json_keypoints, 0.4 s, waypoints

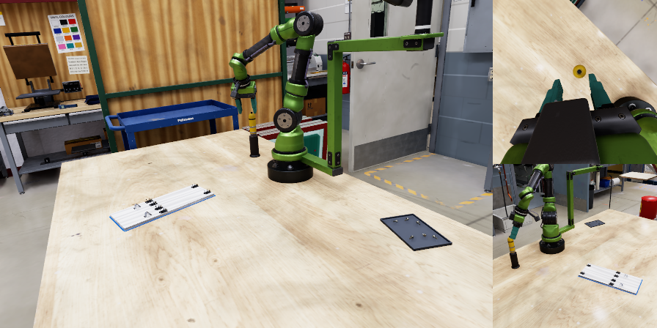R 27 -278 215, -26 -34 -91, -79 61 0, 52. Camera 621 1013 473, -38 -86 -33, -90 43 -8
{"arm": {"points": [58.0, -237.7, 323.9, 55.8, -300.2, 215.3, -1.3, -256.0, 215.1]}}

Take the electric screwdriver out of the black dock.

{"arm": {"points": [54.4, -239.2, 317.3, 52.2, -301.6, 208.7, -4.9, -257.4, 208.4]}}
